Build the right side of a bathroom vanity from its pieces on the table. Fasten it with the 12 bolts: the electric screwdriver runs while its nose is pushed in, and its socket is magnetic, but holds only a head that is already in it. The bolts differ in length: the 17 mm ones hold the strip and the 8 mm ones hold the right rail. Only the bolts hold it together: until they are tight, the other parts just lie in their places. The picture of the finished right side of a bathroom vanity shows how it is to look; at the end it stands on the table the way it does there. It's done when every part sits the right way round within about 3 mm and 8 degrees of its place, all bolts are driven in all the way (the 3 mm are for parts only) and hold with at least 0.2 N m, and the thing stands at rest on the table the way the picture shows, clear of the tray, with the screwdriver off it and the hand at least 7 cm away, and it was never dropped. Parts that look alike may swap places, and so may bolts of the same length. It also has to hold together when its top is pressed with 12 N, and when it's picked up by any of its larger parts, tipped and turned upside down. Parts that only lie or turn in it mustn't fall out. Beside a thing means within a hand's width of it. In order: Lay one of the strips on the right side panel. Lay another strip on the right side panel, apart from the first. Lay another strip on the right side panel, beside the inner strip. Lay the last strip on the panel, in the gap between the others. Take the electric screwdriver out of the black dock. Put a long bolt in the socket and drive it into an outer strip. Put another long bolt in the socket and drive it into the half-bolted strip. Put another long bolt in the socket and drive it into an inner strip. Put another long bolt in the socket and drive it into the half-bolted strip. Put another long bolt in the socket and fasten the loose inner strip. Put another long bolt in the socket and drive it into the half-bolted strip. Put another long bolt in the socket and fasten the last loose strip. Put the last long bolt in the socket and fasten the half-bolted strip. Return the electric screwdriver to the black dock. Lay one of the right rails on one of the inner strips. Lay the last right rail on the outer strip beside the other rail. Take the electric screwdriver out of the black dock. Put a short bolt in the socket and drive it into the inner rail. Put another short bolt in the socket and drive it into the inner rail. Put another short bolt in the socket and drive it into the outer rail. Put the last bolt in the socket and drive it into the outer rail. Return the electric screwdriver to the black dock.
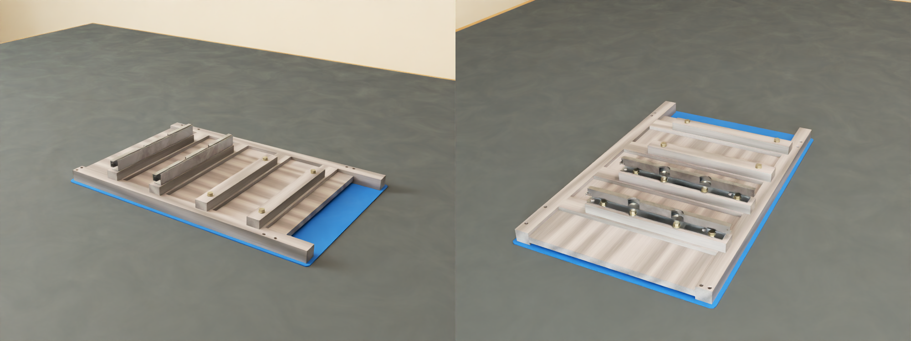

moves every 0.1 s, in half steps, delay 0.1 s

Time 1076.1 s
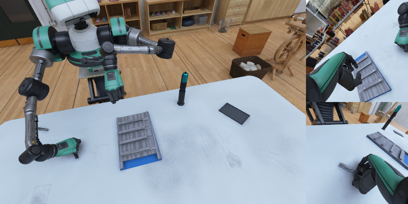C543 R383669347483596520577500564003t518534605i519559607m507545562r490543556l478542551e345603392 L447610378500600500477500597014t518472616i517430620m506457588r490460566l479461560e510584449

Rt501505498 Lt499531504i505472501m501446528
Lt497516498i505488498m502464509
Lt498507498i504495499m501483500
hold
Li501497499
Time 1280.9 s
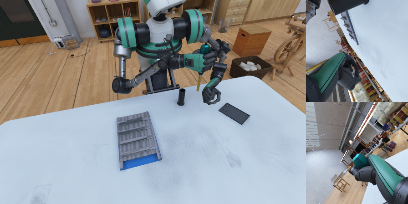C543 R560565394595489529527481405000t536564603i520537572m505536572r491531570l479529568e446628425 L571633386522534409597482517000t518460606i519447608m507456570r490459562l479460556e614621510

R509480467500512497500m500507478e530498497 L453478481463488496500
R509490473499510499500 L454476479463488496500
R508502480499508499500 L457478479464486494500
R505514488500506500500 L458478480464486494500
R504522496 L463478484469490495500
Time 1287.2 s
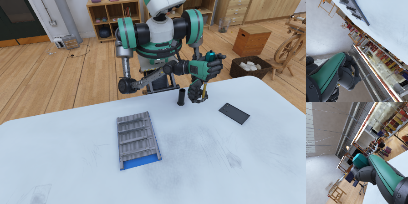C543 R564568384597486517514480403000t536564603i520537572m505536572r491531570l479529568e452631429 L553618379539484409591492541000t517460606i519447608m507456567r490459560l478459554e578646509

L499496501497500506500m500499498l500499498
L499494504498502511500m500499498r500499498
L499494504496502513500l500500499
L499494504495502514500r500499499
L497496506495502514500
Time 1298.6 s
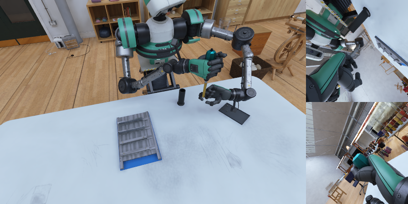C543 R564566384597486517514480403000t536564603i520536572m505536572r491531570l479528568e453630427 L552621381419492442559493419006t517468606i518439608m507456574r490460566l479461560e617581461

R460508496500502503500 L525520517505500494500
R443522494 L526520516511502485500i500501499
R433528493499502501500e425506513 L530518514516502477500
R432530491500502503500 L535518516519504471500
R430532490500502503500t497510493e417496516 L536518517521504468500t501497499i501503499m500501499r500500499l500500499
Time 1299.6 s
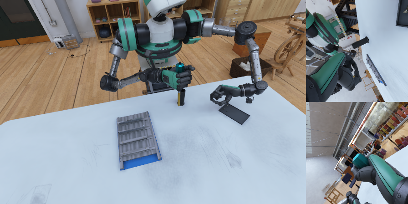C543 R534578380598488513511481402000t536564602i520536572m505536572r491530570l479528568e421629435 L571634390422536449553494415000t518460603i519447604m507456571r490460563l479461557e621575466

R429532491500502503500 L535520516523504469500t499504503i499495504m500500502r500500502l500500503
R428530493500502503500 L536516514523502469500i499496503m500500506r500500505e494490492
R429532491500502503500 L536518514521502468500i499497502e495498493
R429530491497504503500 L534518513521504468500m499500502
R432532491 L533522512524504468500m499500501
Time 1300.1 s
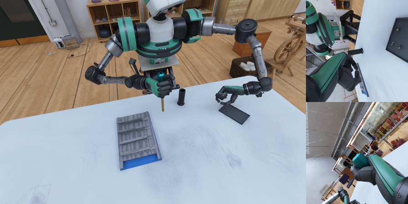C543 R516586377599489511509482402000t536564603i520536572m505536572r491530569l479528568e400617443 L581640394436566461549496413000t517463606i519443608m507456574r490460566l479461559e620572465

R430530490500502503500e447446525 L534520510523504467500e489498479
R429532488500502503500e453442524 L534520510521504468500
R430534490500502503500i501506480 L533522512521504468500e486506479
R430530490499504501500 L533518512521502468500
R430536493e471438517 L532524516523502469500
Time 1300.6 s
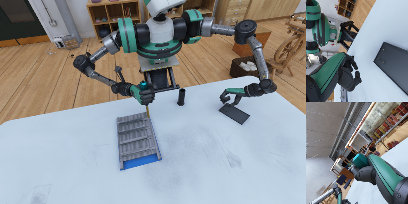C543 R499594375599490508506482402000t536564603i520536572m505535572r491530569l479528568e387603450 L590646397455586477546500411000t517463606i518443608m506456574r490460566l479461559e616572460

R429534491500502503500 L533522514523504469500
R436536490 L532524513521504468500
R456540495 L530528512519504471500e481516477
R474544498499502501500 L523532510516502477500
R489538500 L513538507
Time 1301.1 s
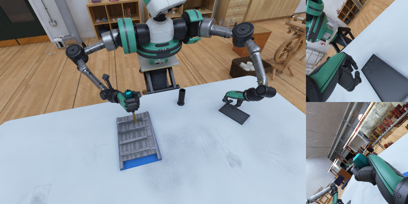C543 R482603373599491506505482402000t536564603i520536572m505535572r491530569l479528568e382590453 L599653401480598496544505410000t517463606i518443608m506456574r490460566l479461559e611574453

R499526501 L504534501
R501512501t498510494r498511477 L501520501
hold
hold
Ri500506480
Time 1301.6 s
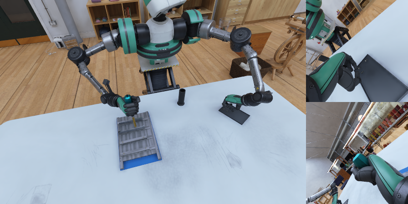C543 R480611372599491505504481402000t536564603i520536572m505535572r491530569l479528568e382594454 L602660402487599501544507411000t517463606i518443608m506456574r490460566l479461559e609578451

hold
L500500500
hold
hold
hold
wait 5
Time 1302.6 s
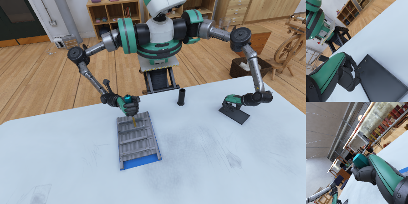C543 R480611373599491505504481402000t536564603i520536572m505535572r491530569l479528568e382594454 L602660402487599501544507411000t517463606i518443608m506456574r490460566l479461559e609578451

hold
hold
Rr499511477
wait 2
Ri501506480
Rt498510493
hold
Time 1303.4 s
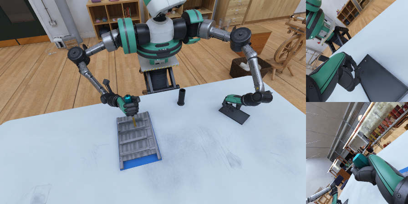C543 R480611373599491505504481402000t536564603i520536572m505535572r491530569l479528568e382594454 L602660402487599501544507411000t517463606i518443608m506456574r490460566l479461559e609578451

hold
R499500499
R499504499
R499506499
R499504499
R499502499
hold
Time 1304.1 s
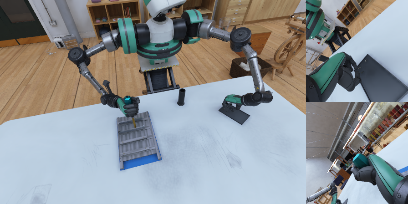C543 R480612372599491505504482402000t536564602i520536572m505535572r491530569l479528568e383595454 L602660402487599501544507411000t517463606i518443608m506456574r490460566l479461559e609578451

R501500499i500506480
R503500497
hold
hold
R500500500
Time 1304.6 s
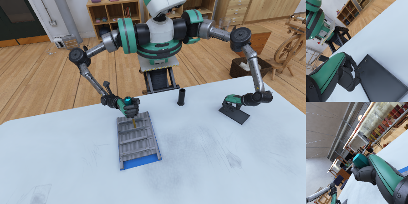C543 R480613371599491505504481402000t536564602i520536572m505535572r491530569l479528568e383596454 L602660402487599501544507411000t517463606i518443608m506456574r490460566l479461559e609578451

R500502500
R500504500
R500504500
R500506500
R500508500
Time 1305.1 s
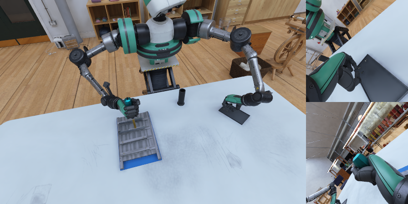C543 R480614371599491505504481402000t536564602i520536572m505535572r491530569l479528568e383597454 L602660402487599501544507411000t517463606i518443608m506456574r490460566l479461559e609578451

R500498500
hold
hold
hold
hold
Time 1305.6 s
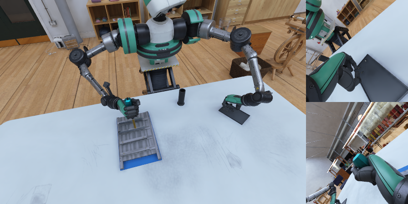C543 R480614371600492505504482402000t536564602i520536572m505535572r491530569l479528568e383597454 L602660402487599501544507411000t517463606i518443608m506456574r490460566l479461559e609578451

hold
hold
hold
Rm499508478
hold
hold
hold
hold
Ri501506480
hold
Rt498510494
hold
hold
Rm500508478
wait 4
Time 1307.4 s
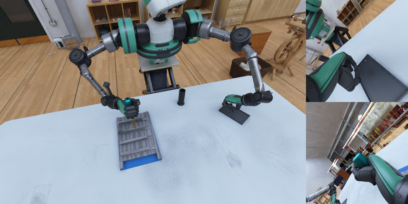C543 R480614371599491505504482402000t536564603i520536572m505535572r491530569l479528568e383597454 L602660402487599501544507411000t517463606i518443608m506456574r490460566l479461559e609578451

Ri500506480
Rl499511478
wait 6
R499504501
R500510500
R501514501
R501512501
R503510500
hold
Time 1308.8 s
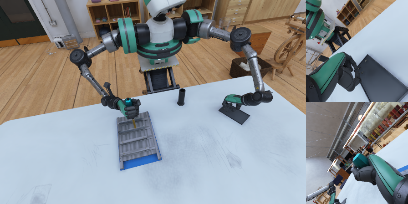C543 R481615372600492505504481402000t536564603i520536572m506535572r491530569l480528568e383597454 L602660403487599501544506411000t517463606i518443608m506456574r490460566l479461559e609578451

R503510500
hold
Rl498510478
hold
hold
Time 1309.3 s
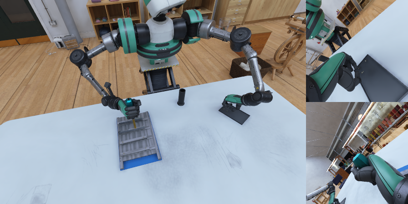C543 R481615371600493505504481402000t536564603i520536572m506535572r491530569l479528568e384598453 L602660403487599501544506411000t517463606i518443608m506456574r490460566l479461559e609578451

hold
hold
R500508500m499508478l499511478
R500510500
Rr498511477
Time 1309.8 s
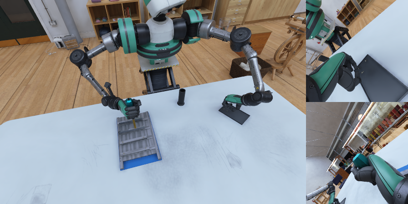C543 R481615371600493505504481402000t536564603i520536572m505535572r491530569l480528568e384598453 L602660403487599501544506411000t517463606i518443608m506456574r490460566l479461559e609578451

hold
R500510500
hold
hold
hold
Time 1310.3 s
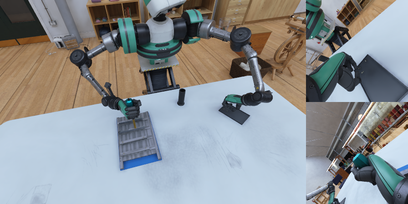C543 R481616371600494505504481402000t536564603i520536572m505535572r491530569l480528568e384598453 L602660403487599501544506411000t517463606i518443608m506456574r490460566l479461559e609578451

R499510499
Ri501506480
hold
R500510500
hold
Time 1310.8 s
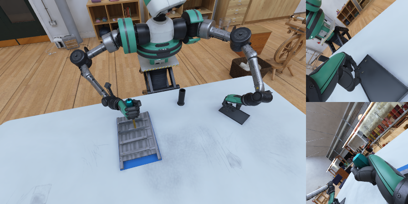C543 R481616371600493505504481402000t536564603i520536572m505535572r491530569l480528568e384598453 L602660403487599501544506411000t517463606i518443608m506456574r490460566l479461559e609578451

hold
R499510501m500508478
hold
R500510500i500506480
hold
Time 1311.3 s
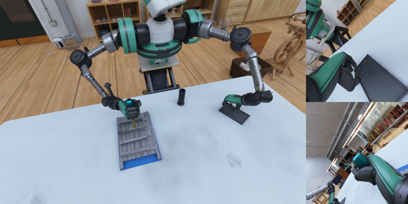C543 R481616372600494506504481402000t536564603i520536571m506535572r491530569l480528568e384598454 L602660403487599501544506411000t517463606i518443608m506456574r490460566l479461559e609578451

hold
hold
hold
hold
Rt497510494
